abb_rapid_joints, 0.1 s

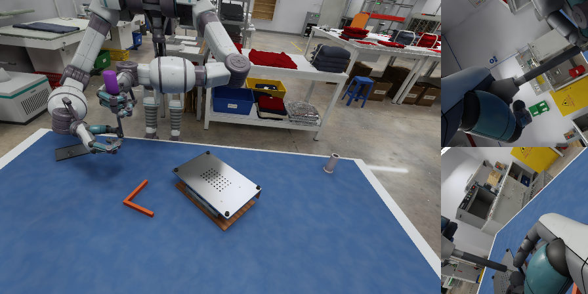R joints 37 23 -37 81 107 -41 26, 704 65 987, -26 97 -2, 94 25 -23, 1, tips 24 43 133, 27 74 136, 9 54 92. L joints 67 34 -81 111 -28 -87 4, 748 123 1140, 66 75 -3, -75 66 -8, 0, tips 48 -74 129, 29 -47 85, 8 -47 83. Torso joints 567. Base. Camera 1327 406 1461, -80 2 -60, -5 99 10
T_ROB_R: MoveAbsJ [36.6,22.7,-36.9,80.9,106.8,-41.4,25.8], vmax, fine, tool0;
T_ROB_R: g_MoveTo 0.6;
T_ROB_R: Set_thumb [23.7,42.9,133.0];
T_ROB_R: Set_index [26.9,73.6,135.6];
T_ROB_R: Set_middle [9.0,54.3,92.0];
T_ROB_L: MoveAbsJ [66.7,34.2,-81.5,110.9,-27.8,-86.6,4.3], vmax, fine, tool0;
T_ROB_L: g_MoveTo 0.0;
T_ROB_L: Set_thumb [47.8,-73.9,129.4];
T_ROB_L: Set_index [29.2,-46.9,85.4];
T_ROB_L: Set_middle [7.6,-46.8,83.4];
Set_torso [567.1];
Set_base [0.0,0.0,0.0];

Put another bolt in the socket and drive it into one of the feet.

T_ROB_R: MoveAbsJ [36.3,22.8,-36.9,80.7,106.5,-41.5,25.0], vmax, fine, tool0;
T_ROB_R: g_MoveTo 0.8;
T_ROB_R: Set_thumb [23.7,42.7,132.9];
T_ROB_R: Set_index [26.8,73.8,135.6];
T_ROB_R: Set_middle [9.0,54.6,91.6];
T_ROB_L: MoveAbsJ [67.4,35.3,-80.2,111.7,-26.0,-86.0,3.5], vmax, fine, tool0;
T_ROB_L: Set_thumb [46.2,-77.9,127.5];
T_ROB_L: Set_index [31.0,-57.0,70.5];
T_ROB_L: Set_middle [8.6,-56.9,71.5];
Set_base [0.0,-0.1,0.0];
